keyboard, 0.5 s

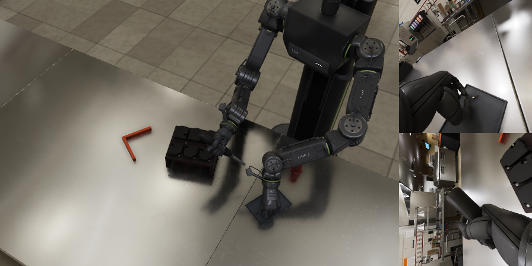R 52 1098 841, 0 -31 -95, -75 63 -20, 0, tips 30 55 85, 17 30 59, 4 29 59, -7 25 56, -18 25 53. L 229 1311 728, -9 100 0, -8 -1 100, 1, tips 15 -29 90, 15 -50 92, 6 -37 62, -8 -34 55, -18 -33 50. Base. Camera 1326, 0 76 65, 100 0 0

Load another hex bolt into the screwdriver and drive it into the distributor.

R> thumb 0 1 0 index -1 1 0 L> a12 f5 w1 e1 x1
